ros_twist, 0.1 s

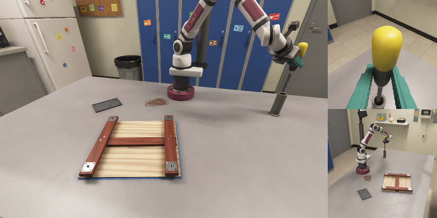R 95 497 252, -56 67 -49, 77 64 0, 29. Camera 867 158 434, -81 -26 -52, -29 96 -2

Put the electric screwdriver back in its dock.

twist: {linear: {x: -0.006, y: 0.005, z: -0.162}, angular: {x: 0.00, y: 0.00, z: 0.00}}
gripper: {position: 0.000}
